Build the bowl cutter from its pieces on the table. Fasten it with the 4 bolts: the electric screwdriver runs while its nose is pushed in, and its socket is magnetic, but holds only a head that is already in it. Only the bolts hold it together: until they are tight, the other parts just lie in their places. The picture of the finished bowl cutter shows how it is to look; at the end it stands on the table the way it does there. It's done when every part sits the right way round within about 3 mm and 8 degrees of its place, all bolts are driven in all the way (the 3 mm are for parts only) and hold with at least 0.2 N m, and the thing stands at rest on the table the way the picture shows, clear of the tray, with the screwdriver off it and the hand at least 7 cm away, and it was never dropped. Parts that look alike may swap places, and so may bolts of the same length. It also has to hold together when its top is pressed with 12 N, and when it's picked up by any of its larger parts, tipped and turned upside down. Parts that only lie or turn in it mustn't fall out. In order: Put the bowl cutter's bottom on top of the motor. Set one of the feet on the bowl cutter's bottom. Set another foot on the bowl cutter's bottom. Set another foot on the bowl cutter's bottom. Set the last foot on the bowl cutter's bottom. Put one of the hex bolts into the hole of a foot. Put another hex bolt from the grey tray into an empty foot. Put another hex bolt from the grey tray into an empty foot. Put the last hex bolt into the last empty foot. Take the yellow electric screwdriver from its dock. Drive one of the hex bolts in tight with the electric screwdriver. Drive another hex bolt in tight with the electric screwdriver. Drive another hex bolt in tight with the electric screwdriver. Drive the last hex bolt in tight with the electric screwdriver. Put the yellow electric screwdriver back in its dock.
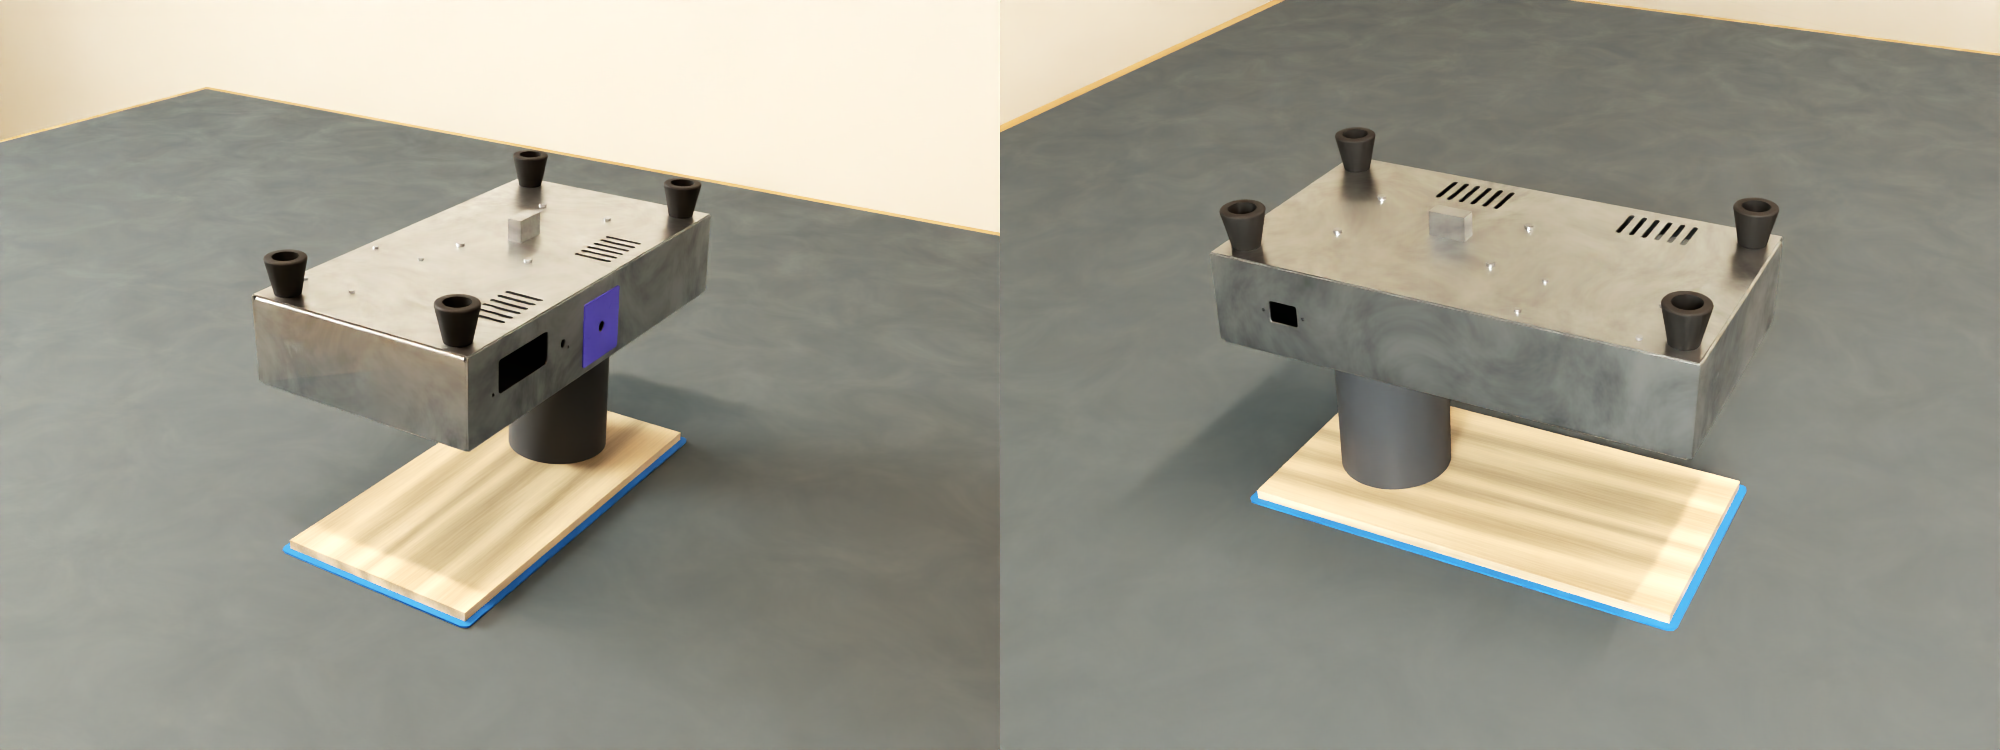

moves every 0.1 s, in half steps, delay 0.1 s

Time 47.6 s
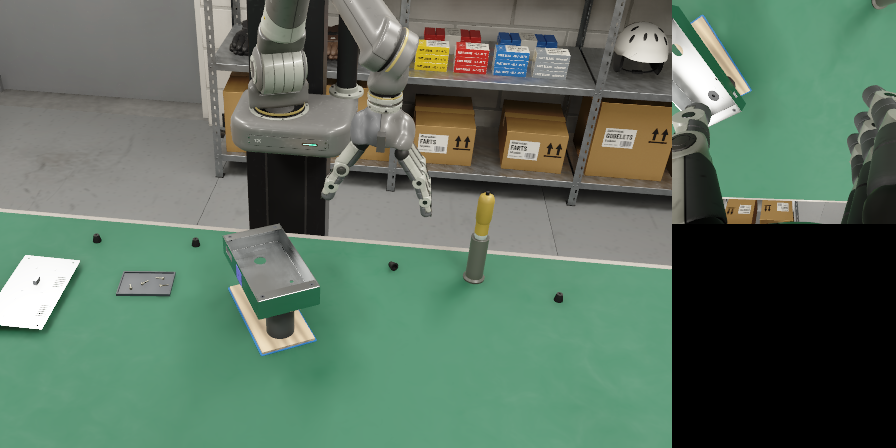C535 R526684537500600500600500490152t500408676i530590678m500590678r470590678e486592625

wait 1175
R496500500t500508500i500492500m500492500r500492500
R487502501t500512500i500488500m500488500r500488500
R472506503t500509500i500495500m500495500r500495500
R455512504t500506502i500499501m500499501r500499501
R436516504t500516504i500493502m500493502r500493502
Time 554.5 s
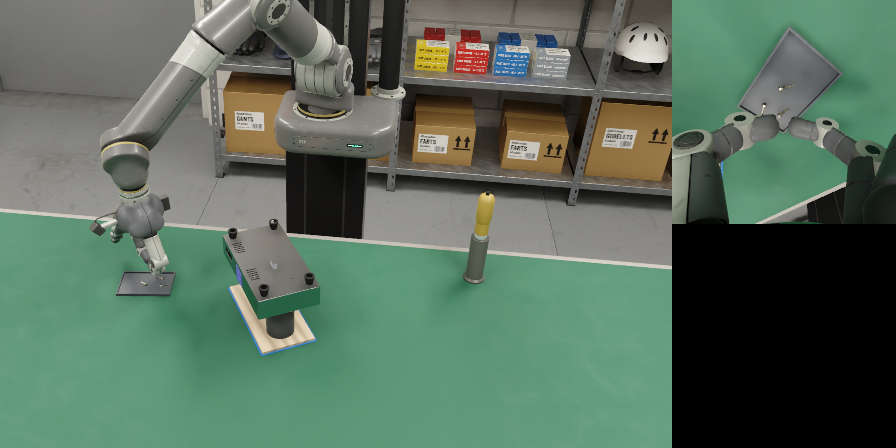C535 R412748562506600502438502579008t500483658i530625657m500514660r470625657e469614600

R510496504497450505500
R510496504497450505500
R510498504498452503500
R508498503498454503500
R511504502498462503500
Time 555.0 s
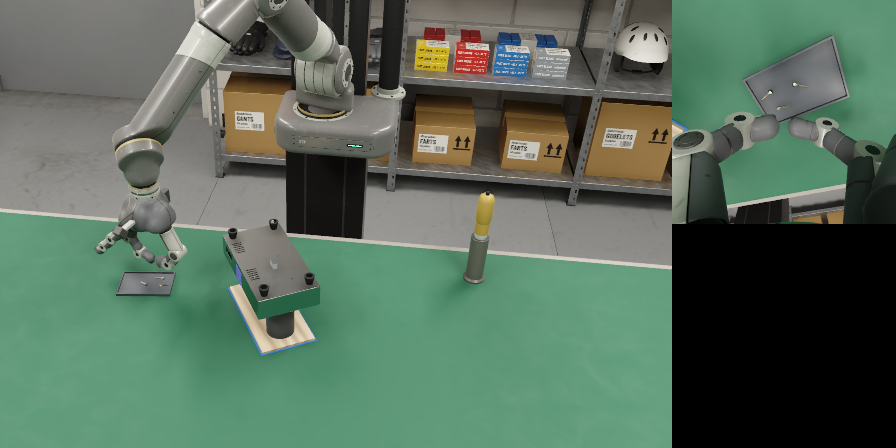C535 R414747564501600501409500541008t500483658i530625657m500514660r470625657e469610605

R514512504499476502500
R514518504499488502500
R508520503
R502516501498498499500
hold
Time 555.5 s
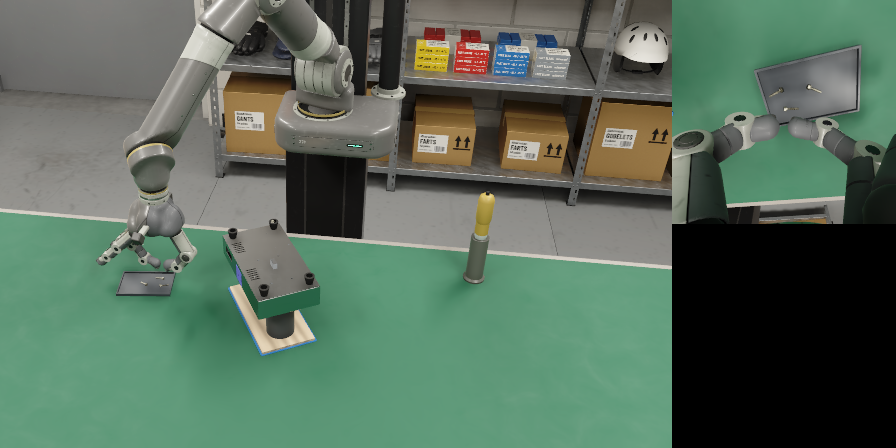C535 R417751565499600500403499524008t500483658i530625657m500514660r470625657e469609606

hold
hold
hold
hold
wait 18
R500504500
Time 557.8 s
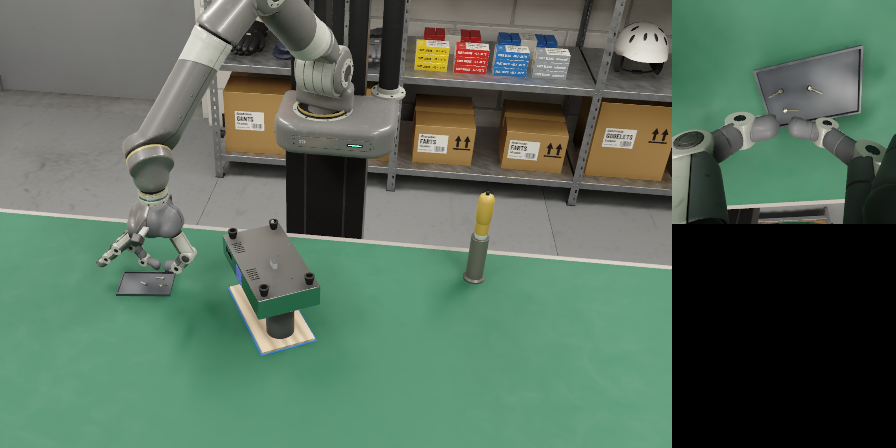C535 R417752565500600500403500524008t500483658i530625657m500514660r470625657e468609606

R500508500
R500512500
R500516500500498500500
R500518500
R500514500
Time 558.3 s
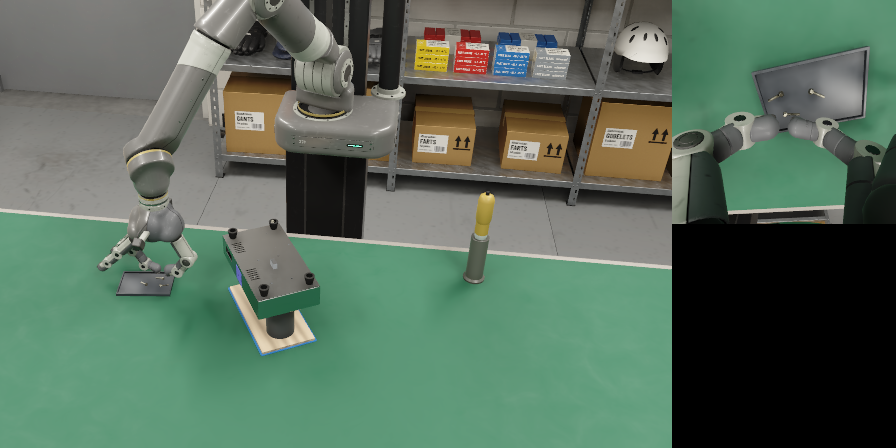C535 R417755565500600500403500523008t500483658i530625657m500514660r470625657e467611605

R499512502
R499510502
R498506499
hold
R500500500
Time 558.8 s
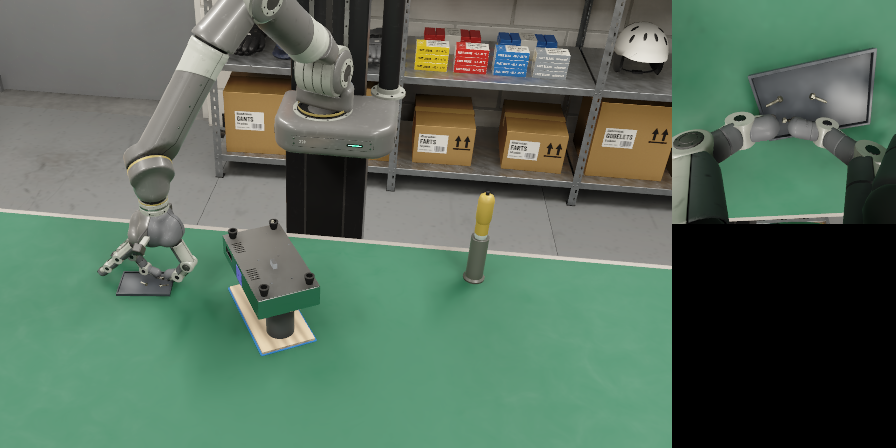C535 R417757565500600500403500523008t500483658i530625657m500514660r470625657e465613603

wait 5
R503500499
R506500499
R508500498
R510500499
R511500498
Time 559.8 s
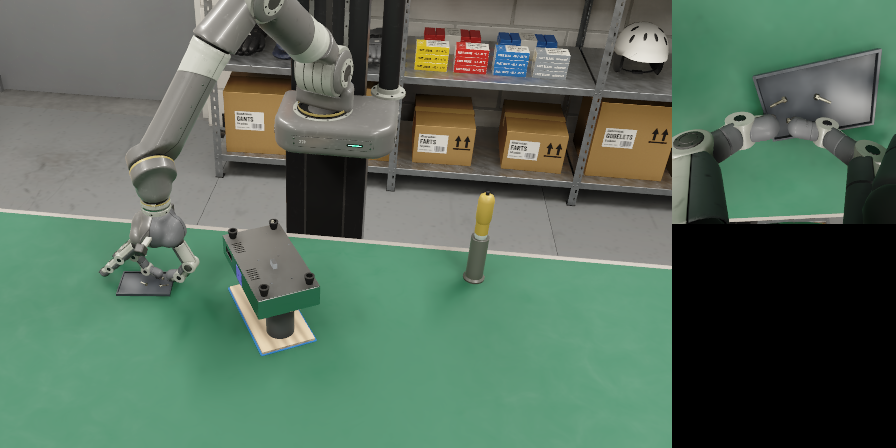C535 R418757564499600500403500523008t500483658i530625657m500514660r470625657e466612603

R511500498
R511500498
R508500498
R506500499
R506500499
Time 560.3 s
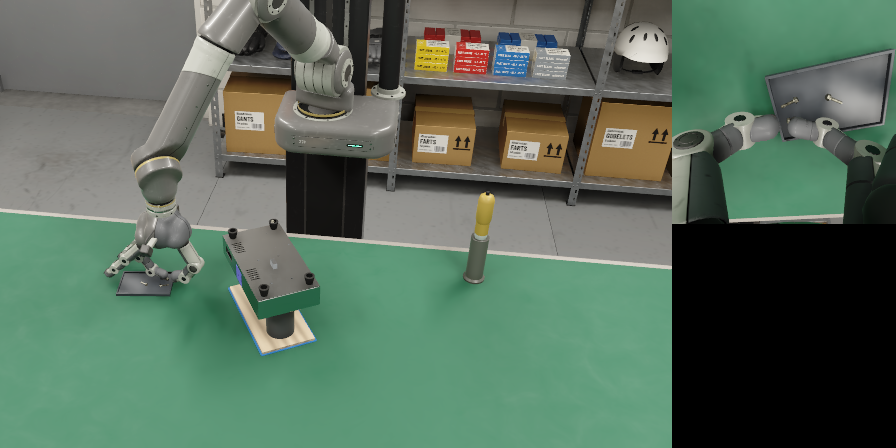C535 R420758564499600500403500523008t500483658i530625657m500514660r470625657e467612603

hold
hold
R500496500
R500492500
R502486501
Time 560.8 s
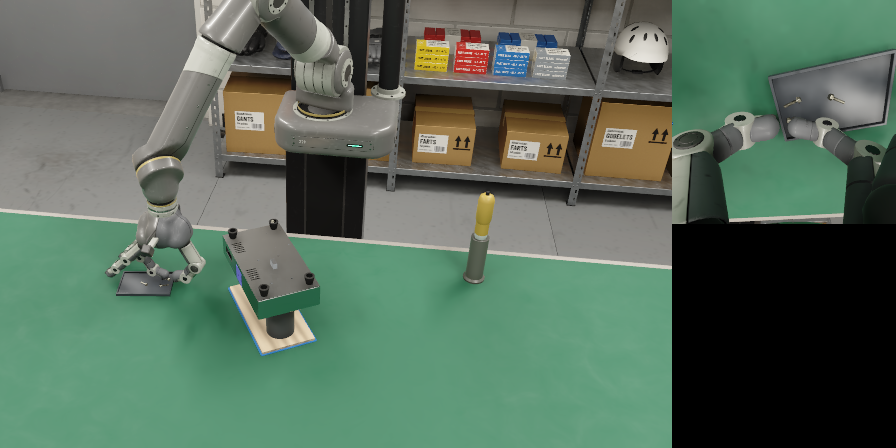C535 R421757564500600500403500523008t500483658i530625657m500514660r470625657e468612603

R500482500
R500478500
R500480500
R500486500
R500492500
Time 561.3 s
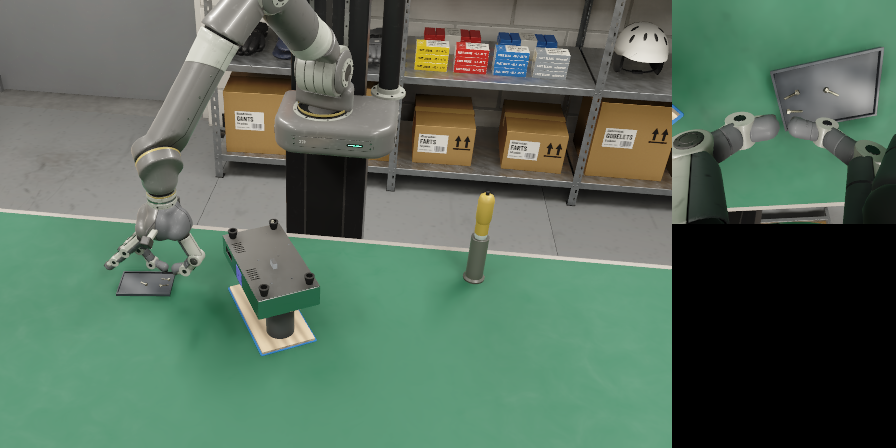C535 R421752564499600500403500523008t500483658i530625657m500514660r470625657e470609605

hold
hold
hold
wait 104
R498500499502496501500
R498498499502492501500
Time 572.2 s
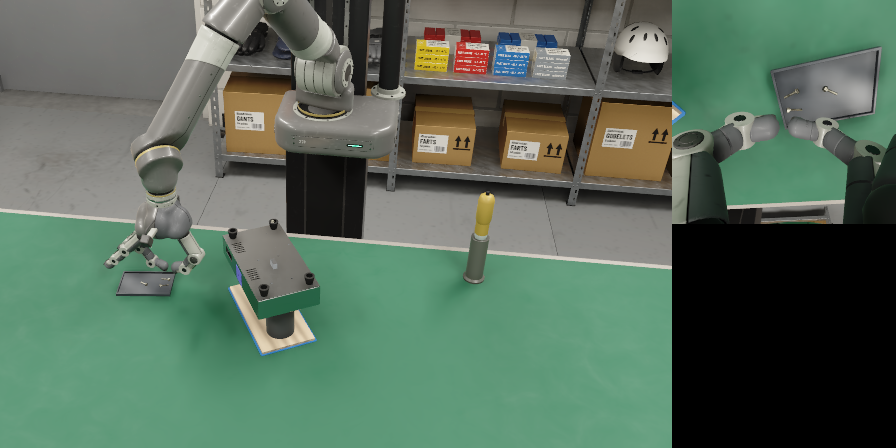C535 R421751564499600500403500523008t500483658i530625657m500514660r470625657e470608605

R497498498502486501500
R492496497503476502500
R492494495506464502500
R490494494508454503500
R485492493507450504500
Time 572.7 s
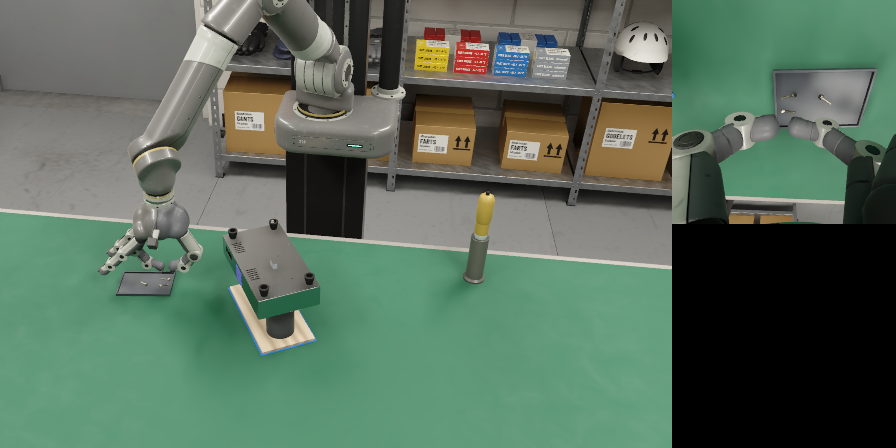C535 R419750563498600503400498499008t500483658i530625657m500514660r470625657e470609605

R485492493507448504500
R487492494508448503500
R485492493508448503500
R485494493508448503500
R488496492507448504500e491502504
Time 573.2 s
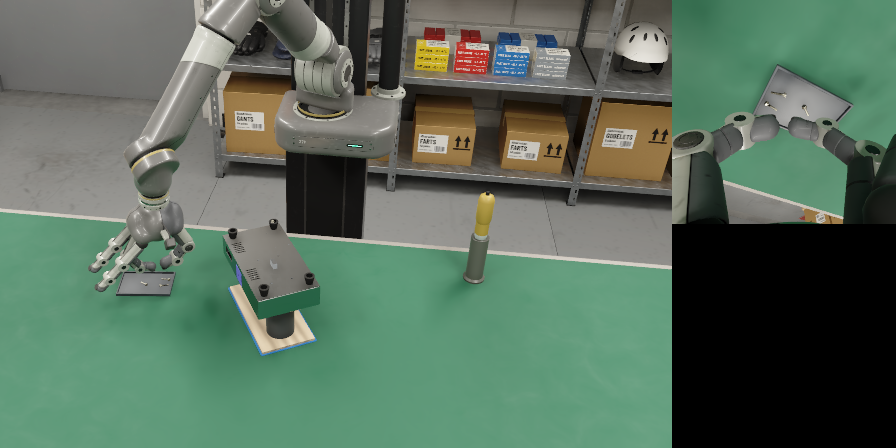C535 R414748562492599508413496450008t500483658i530625657m500514660r470625657e468610605

R485496493507450504500
R484496495507454504500
R485504493505466503500
R484516492503482502500
R483522494502492501500
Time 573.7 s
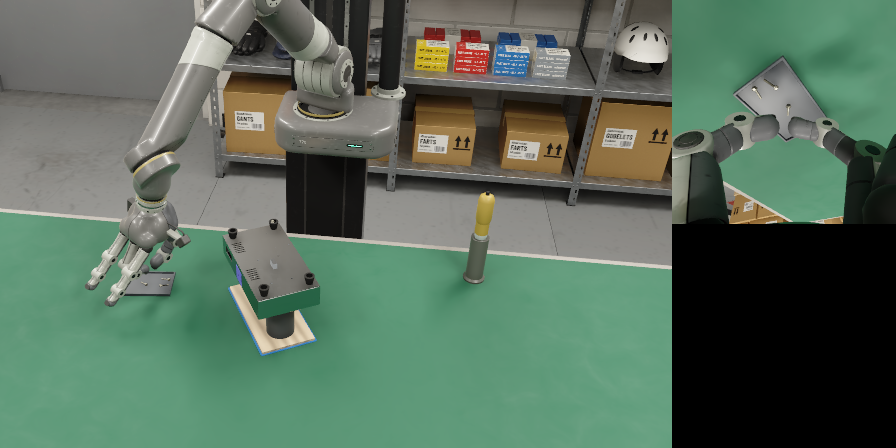C535 R410748560485598509440498420008t500483658i530625657m500514660r470625657e466610606

R490522496
R497514501
hold
R500500500
hold
hold
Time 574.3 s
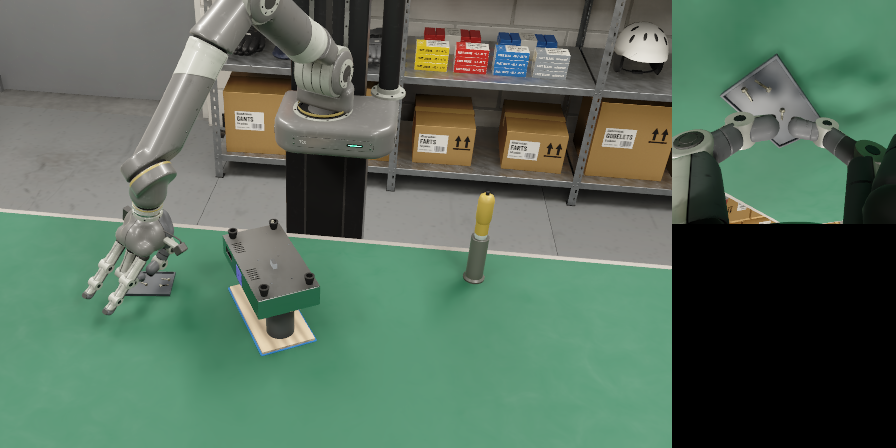C535 R408752559485598509442498419008t500483658i530625657m500514660r470625657e463614604

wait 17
R500502500
R499504502
R499510502
R498514503
R496518502
R496518502
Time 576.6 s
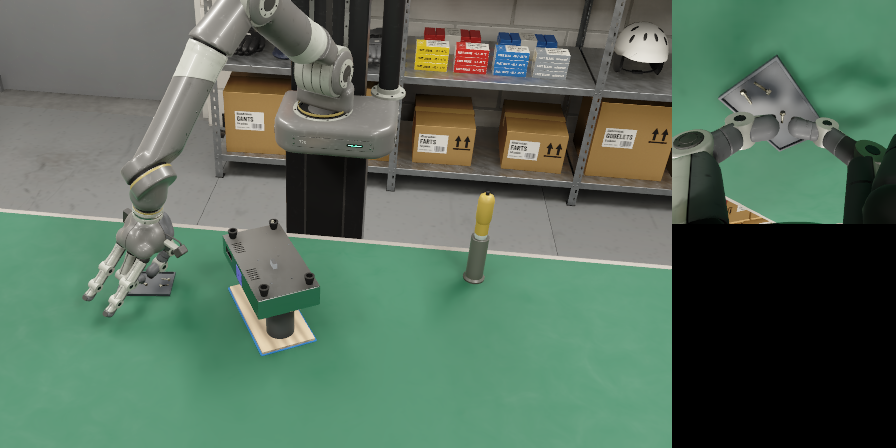C535 R408754560485598509442498419008t500483658i530625657m500514660r470625657e463615603

R499516502
R500512500
R502508501
hold
R500502500
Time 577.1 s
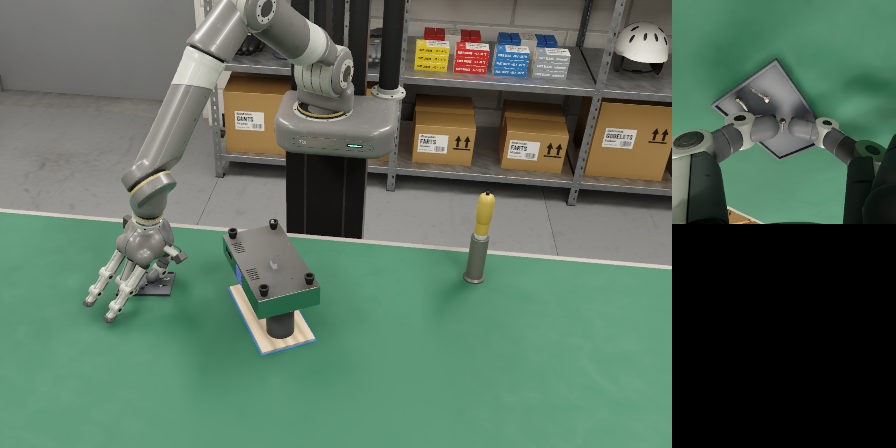C535 R407758560485598509442498419008t500483658i530625657m500514660r470625657e462617601

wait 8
R499498502
hold
hold
Rt500504500m500497500
Rt500506500m500495500
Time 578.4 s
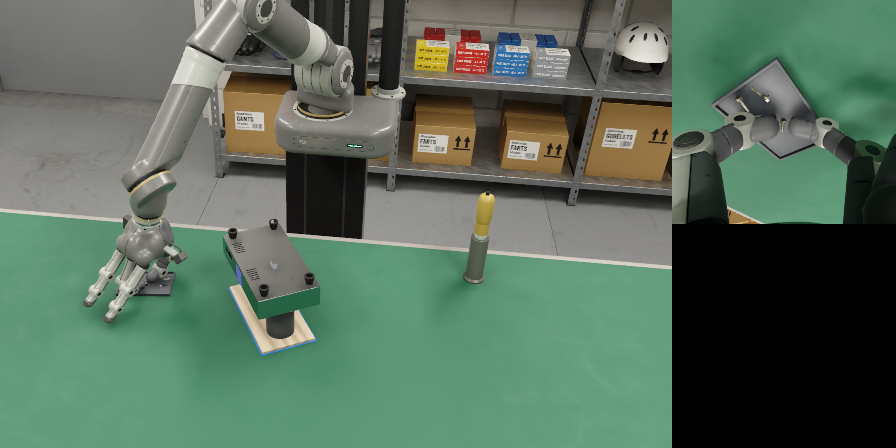C535 R407758560485598509442498419008t500483658i530625657m500514660r470625657e462617602

hold
Rt500504500m500495500
Rt500501500m500499500
Rt500500499i500499501m500499499r500499501
Ri500498502r500498502
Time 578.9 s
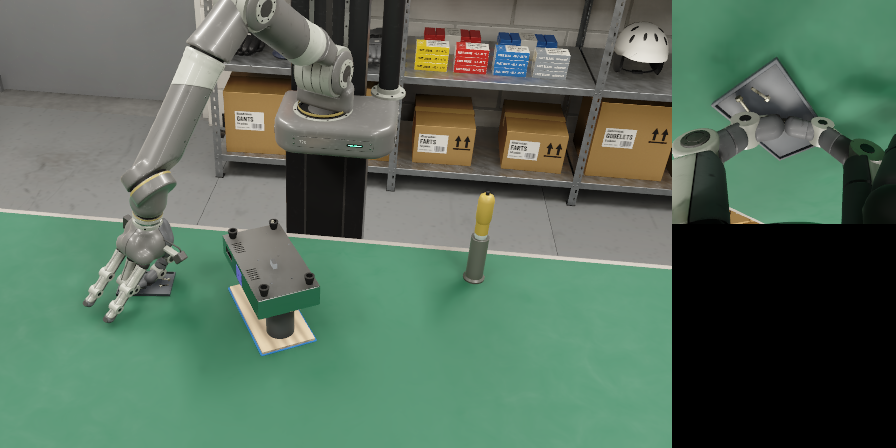C535 R407758560485598509442498419000t500488659i530625657m500510661r470625657e462617602

Ri500497502r500497502
Rt500501499i500497502m500498499r500497502
hold
Ri500497502r500497502
hold
Ri500498502r500498502
hold
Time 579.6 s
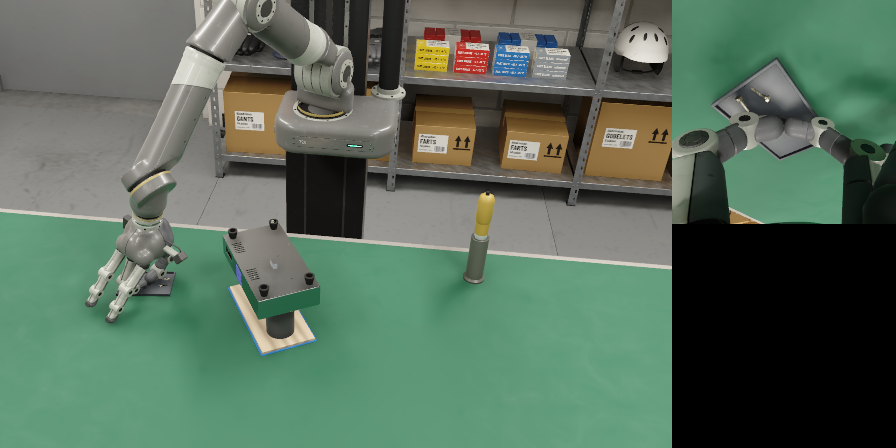C535 R407758560485598509442498419000t500487658i530619662m500510660r470619662e462617602

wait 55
Rt500501500
hold
hold
hold
hold
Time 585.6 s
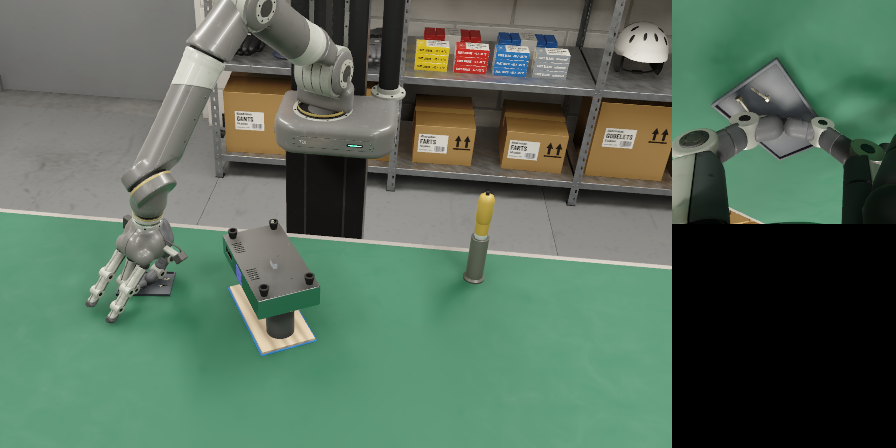C535 R407758560485598509442498419000t500487658i530618662m500510660r470618662e462617602

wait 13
Rt500501499
hold
hold
hold
hold
hold
R500496500i500499501r500499501
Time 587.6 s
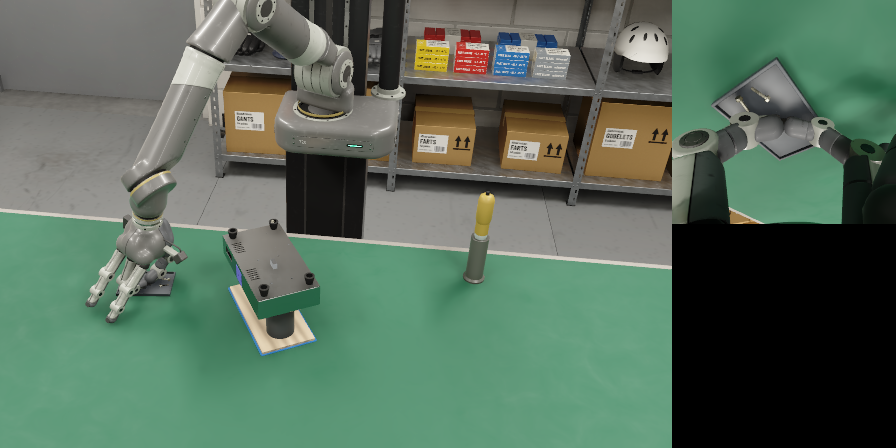C535 R407758560485598509442498419000t500487658i530618662m500510660r470618662e462617602

R502488501i500498501
R503472502r500498501
R506452502i500499501m500497499
R509446501499488497500
R510450499498470489500i500499501
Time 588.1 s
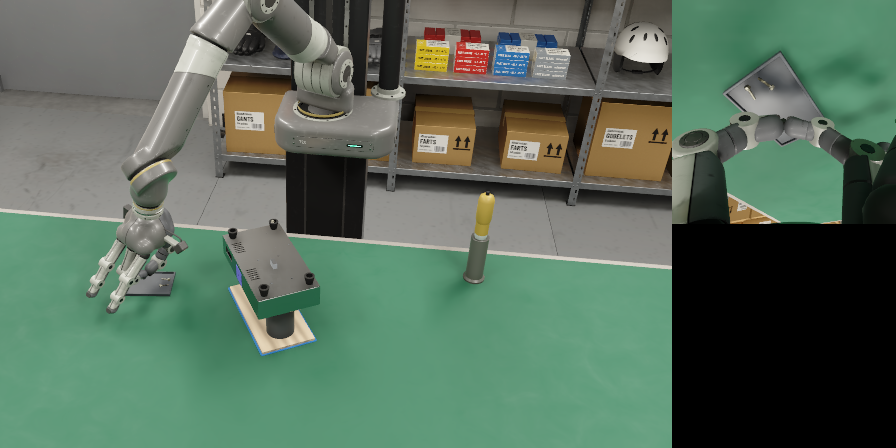C535 R408750560485598508443498418000t500487658i530617663m500510660r470616664e464613604

R507458500495458485500m500498499
R503462502495452482500i500499500
R505462503496450481500r500500501
R504460500496450481500
R504462500498450480500
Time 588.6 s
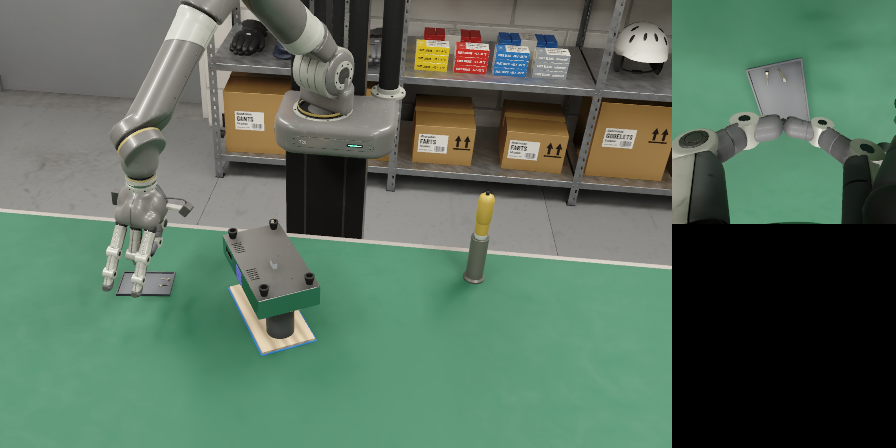C535 R410739561497600500482500402000t500487658i530615664m500510660r470617663e458605617

R504462500500452481500r500502498
R506464499500452481500
R504464498503450481500
R505466496505450482500
R507466497506452483500
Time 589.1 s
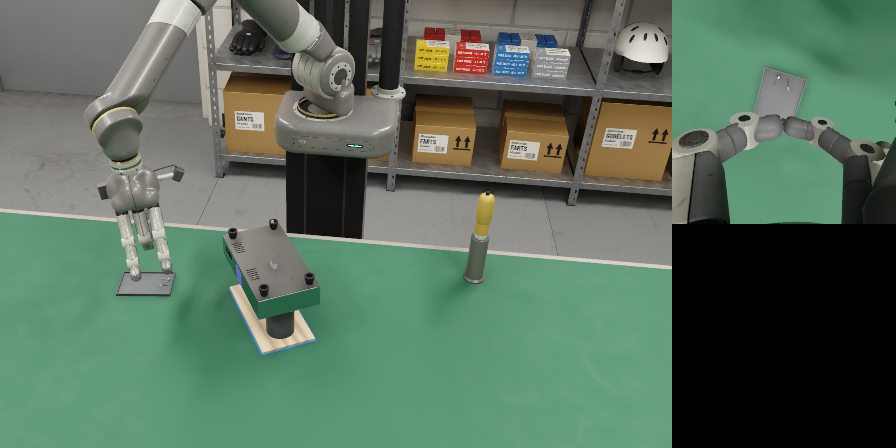C535 R411729560513599504530500405000t500487658i530616664m500510660r470615665e451606624

R508466498511452483500
R509464496512450484500
R511466493512450484500
R512466496513452487500
R515466498515452488500
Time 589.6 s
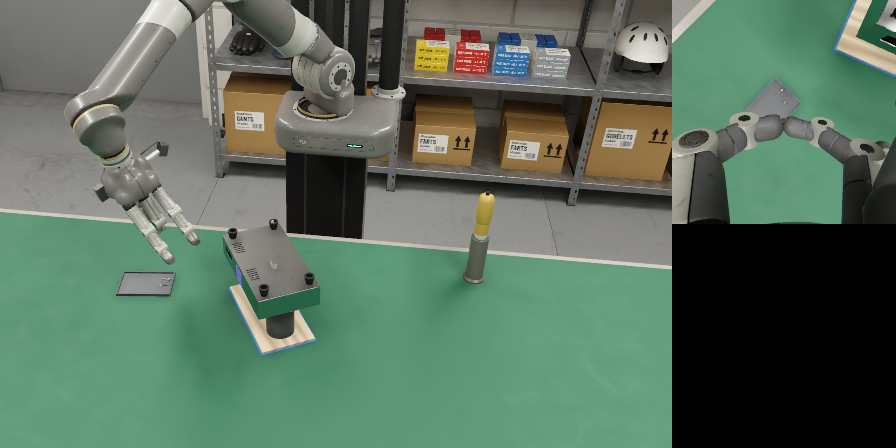C535 R413719559522595522571500429000t500487658i530616664m500510660r470615665e447610620

R519468496516450489500
R521470497517450492500
R524472496519450493500
R525472497520450494500
R528474497519450496500
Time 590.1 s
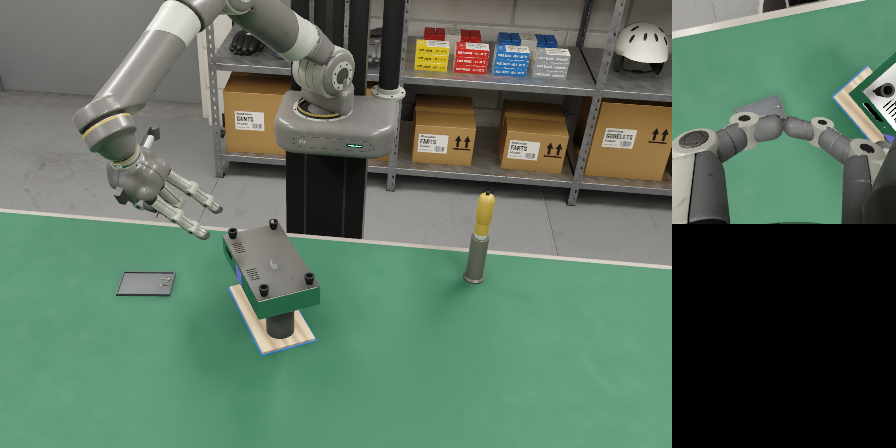C535 R419710558514589544595500470000t500487658i530616664m500510660r470615665e450614612

R533476497520450498500
R536478499521450501500
R539484499519450503500
R539488499519450503500
R540490500518450505500
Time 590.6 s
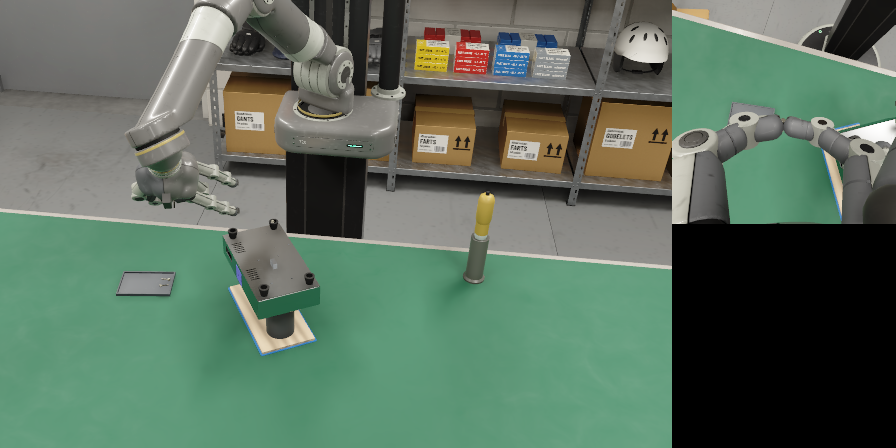C535 R428704558489579560598500518000t500487658i530616664m500510660r470615665e461613606

R543494499517450506500e542484494
R545498500518452509500
R544500502517452511500
R543502503514450511500
R543502503514450511500
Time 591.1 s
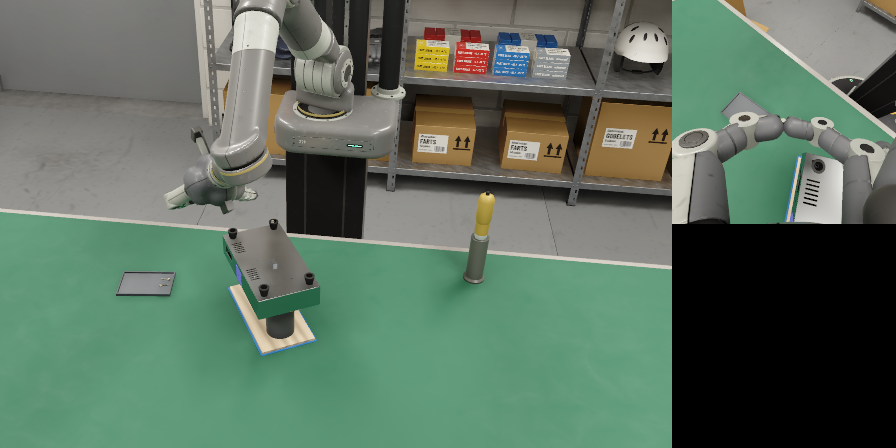C535 R439703557455567559579500561000t500487658i530616664m500510660r470615665e473608604

R543502503513450513500
R543504503510450514500
R543504506509452515500
R542504505508452517500e533482516
R542504505506450516500
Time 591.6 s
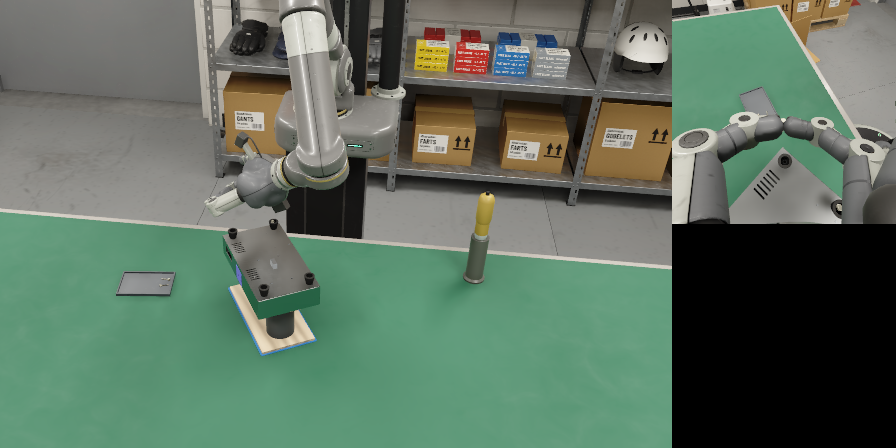C535 R451703558423553535541500591000t500487658i530616664m500510660r470615665e486602608

R541506507504450517500
R541508507503452518500
R539512506501452517500
R535516505499452516500
R528520508499456516500
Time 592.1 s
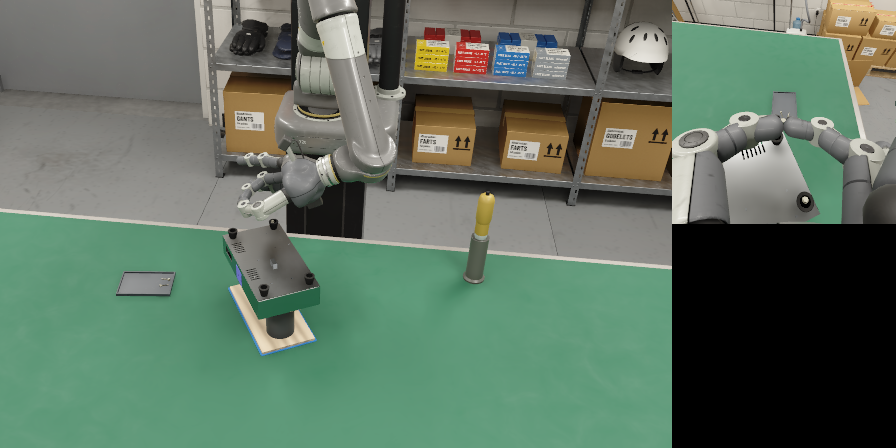C535 R462706558408539495494500600000t500487658i530616664m500510660r470615665e495598612

R523528505500468512500e513512482
R516536501500484504500
R509536501
R504526500
R503514499
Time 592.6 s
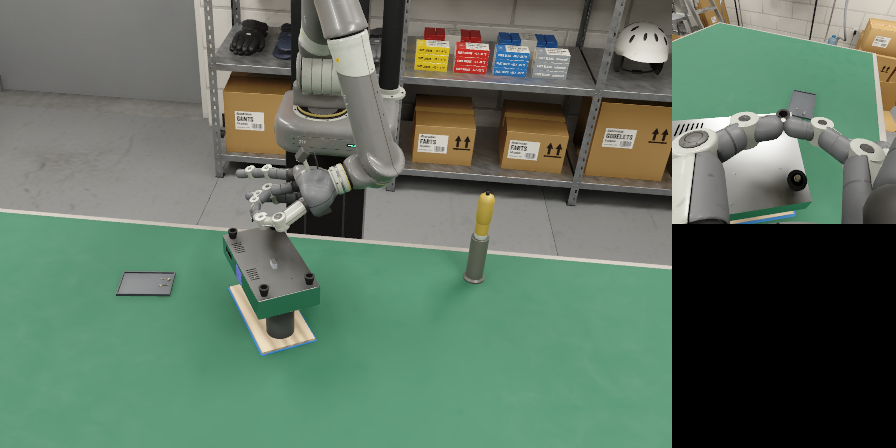C535 R467714559408532476475500597000t500487658i530616664m500510660r470615665e499601607

R500506500500500500500
hold
hold
hold
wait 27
R496500500
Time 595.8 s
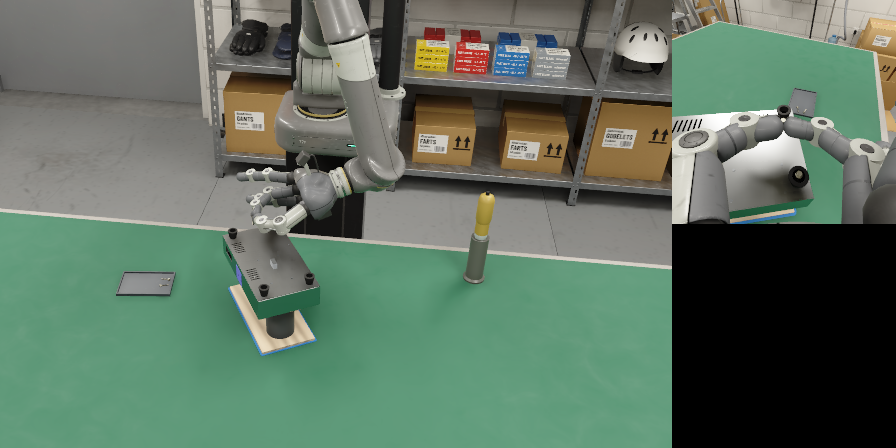C535 R467715559408532476475500597000t500487658i530616664m500510660r470615665e500603605

R489500498
R481502497
R476502497
R475500494
R475500494
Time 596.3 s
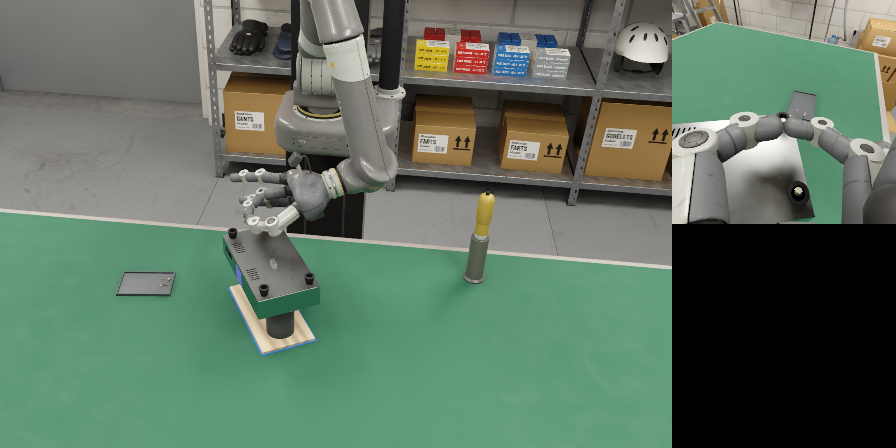C535 R463716558408532476475500597000t500487658i530616664m500510660r470615665e498603606

R477502495
R479504496
R483506496
R489508498
R497506498
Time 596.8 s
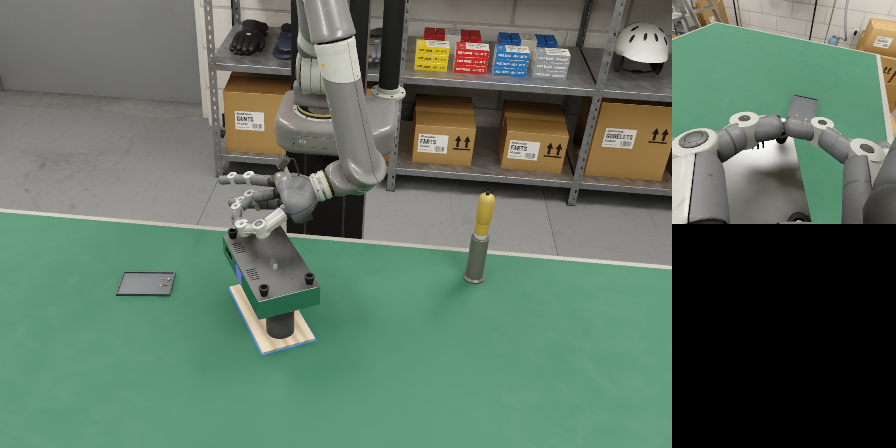C535 R457717557408532476475499597000t500487658i530616664m500510660r470615665e496603605

R500504500
R500502500
Re493504496
hold
hold
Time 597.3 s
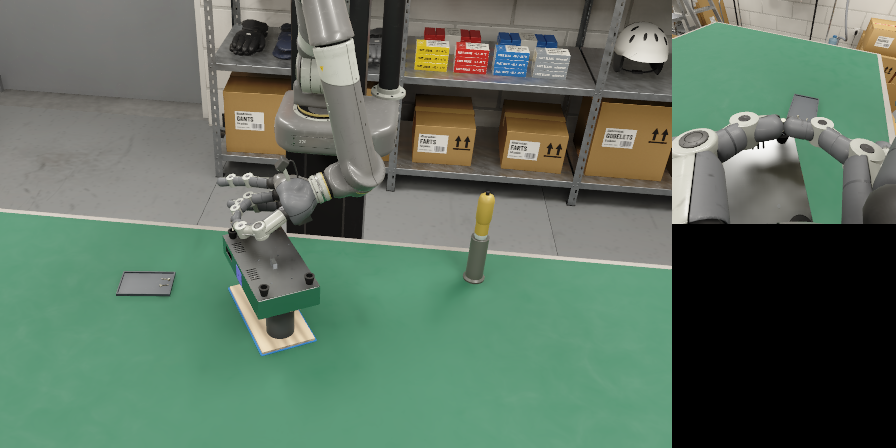C535 R457717557408532476475500597000t500487658i530616664m500510660r470615665e495604604

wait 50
R500502500
R500504500
R500504500
R500506500
R499508502
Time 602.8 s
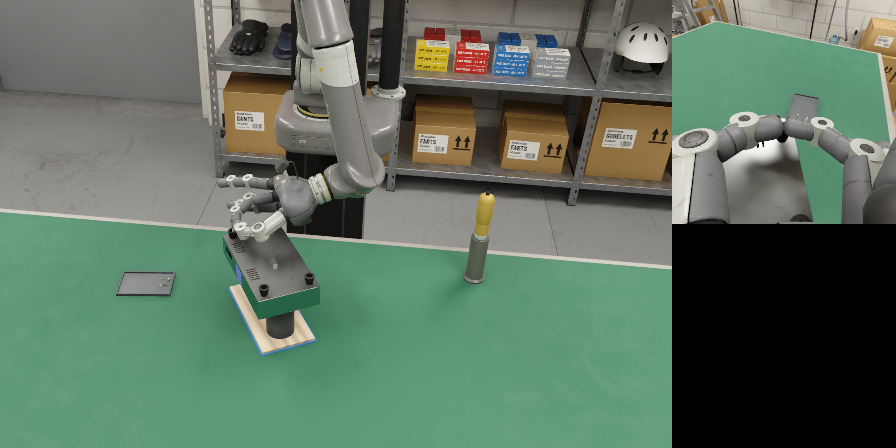C535 R457718557408532476475500597000t500487658i530616664m500510660r470615665e495604604

hold
R500502500
hold
hold
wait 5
R500500500497500501500
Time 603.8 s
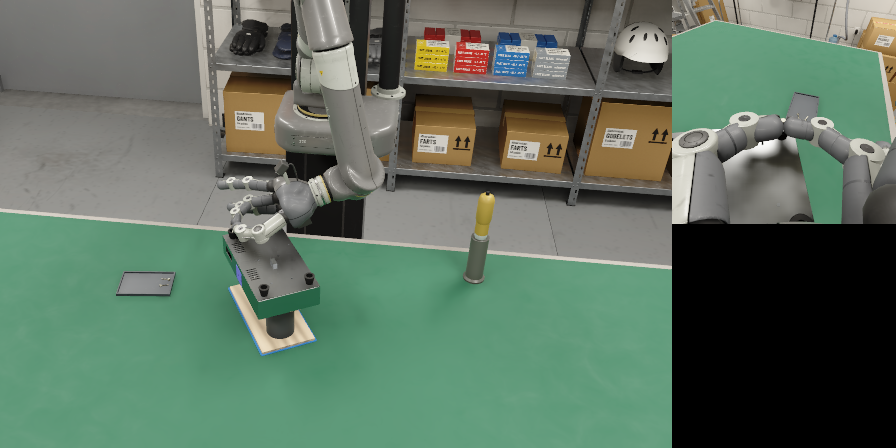C535 R457719557408532476475500597000t500487658i530616664m500510660r470615665e495605603

R500500500496500500500
hold
hold
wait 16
Rt500501500m500499499r500503498
Rt500499500m500499500r500501500
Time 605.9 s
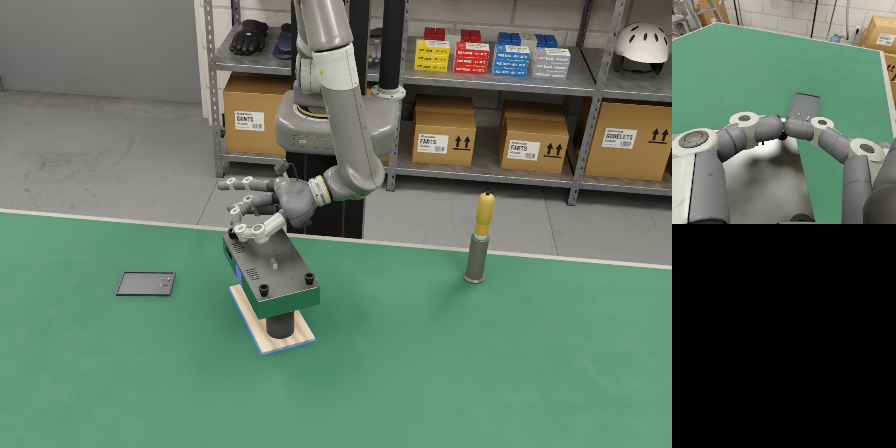C535 R457719557408532476475501597000t500487658i530616664m500510660r470615665e495605603

Rt500498500m500502500
Rr500499501
Ri500502498m500503500r500502498
Ri500506496r500506495
Ri500507495r500508493
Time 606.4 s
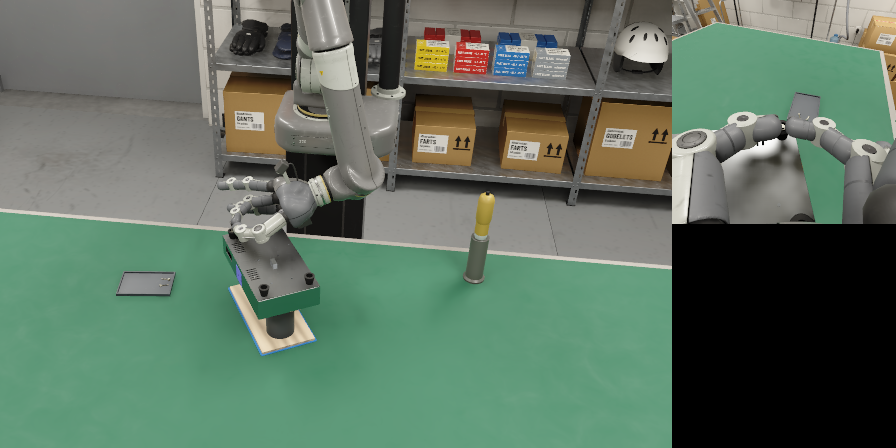C535 R457719557408532476475501597003t500485658i530617663m500512660r470615665e495605603

R500498500i500506496r500507494
R500496500t500496500m500504500r500505496
R500494500i500501499
Rt500497500i500501499m500503500
hold
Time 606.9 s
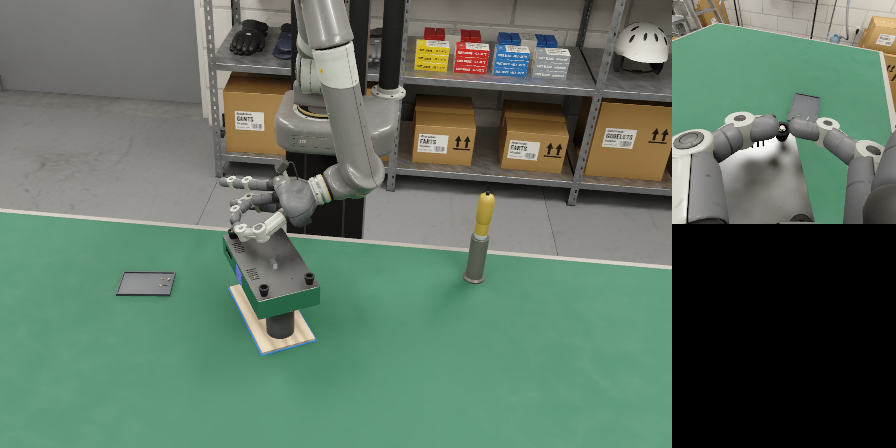C535 R457718557408532476475501597010t500482658i530622659m500515660r470624657e495604603

Ri500503497
hold
hold
Ri500503497
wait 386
Rt500501500i500503497m500499500
R498494499t500502499i500502498m500497499
R497486501t500504498i500499500m500494497r500497503
R487482501500500496500t500501500i500501499m500499500
R474482500504500490500i500505496m500501501r500501499
R469486500508504479500i500505496
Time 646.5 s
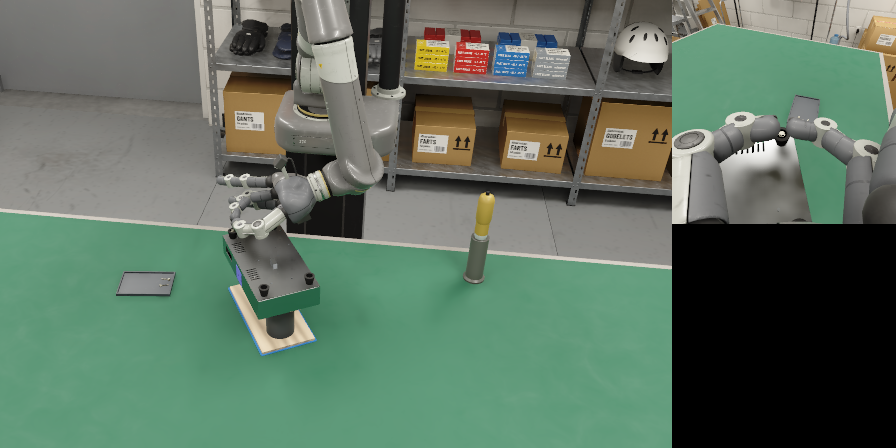C535 R456716557409533475475502597005t500484657i530618662m500512658r470622659e494602606

R477490499513510465500i500505496
R483490496509522463500i500502498
R484492495503538469500e467494519
R485496493501546477500
R483498494500550481500
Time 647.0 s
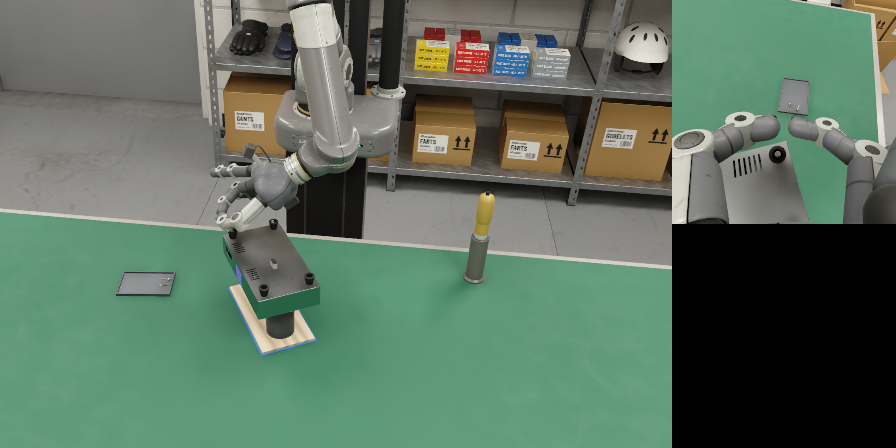C535 R450713557418557493492500600007t500484658i530624658m500514660r470623659e485595618

R483498496499550483500
R483498496496550483500
R482498495495550485500
R479498496494550487500
R481500497494550487500
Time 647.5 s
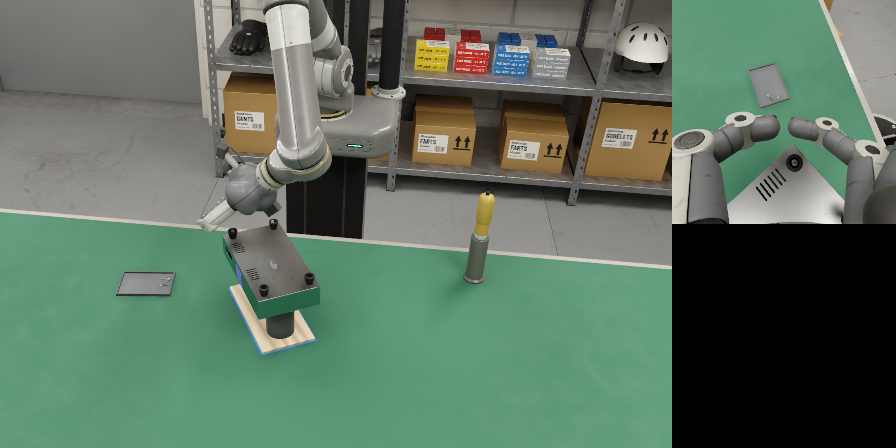C535 R445713556434570528539500592007t500484658i530625657m500514660r470623659e478600612

R481498497491552487500e462524485
R481498497490550489500
R479498499489550491500
R480500502489550491500
R480500502488550492500
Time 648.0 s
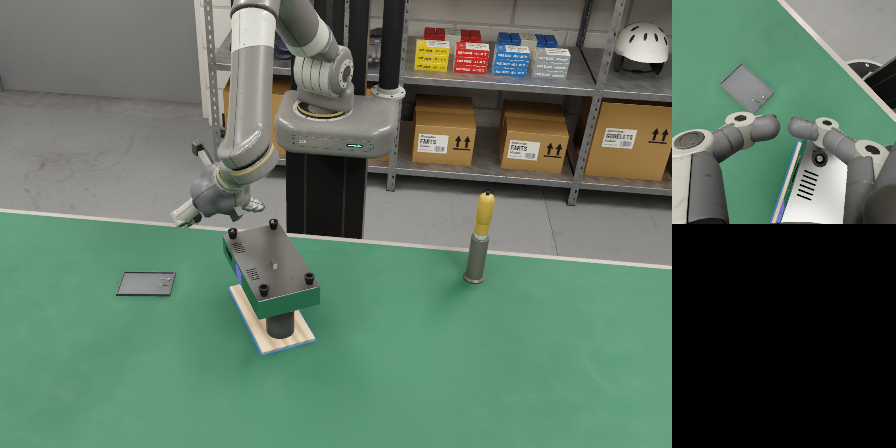C535 R440713556461579548578501562007t500484658i530625657m500514660r470623659e469606608

R478500500487552494500
R481502500487552494500
R481502500486550496500
R481502500485550498500
R483502501487550499500
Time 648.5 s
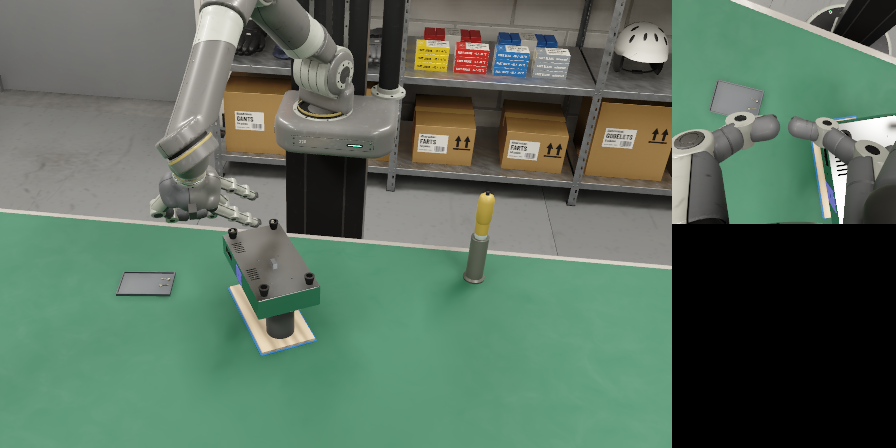C535 R434713556491586549598501518007t500484658i530625657m500514660r470623659e461609609

R483504501487550499500e468502525
R483504504487552501500
R483504504487550501500
R486506503488550504500
R485506502488550504500
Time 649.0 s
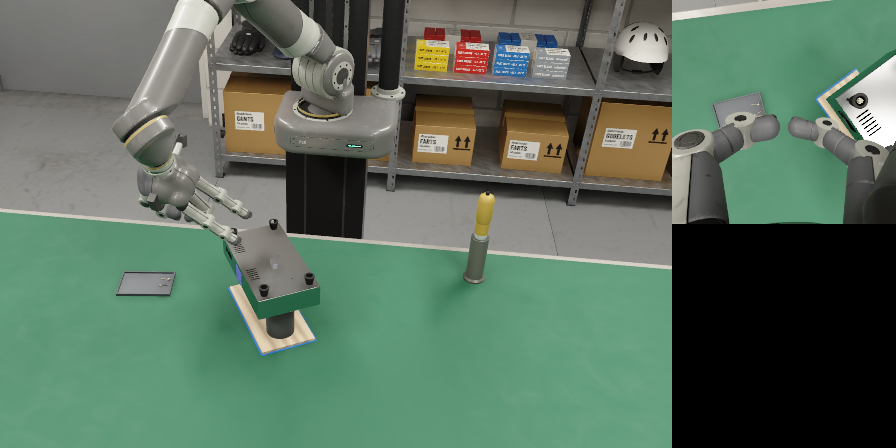C535 R430714557512592537595501469007t500484658i530625657m500514660r470623659e454609616

R485506502488552504500
R486508503490552505500
R488508504490550508500
R488508504492550509500
R491508504493552507500
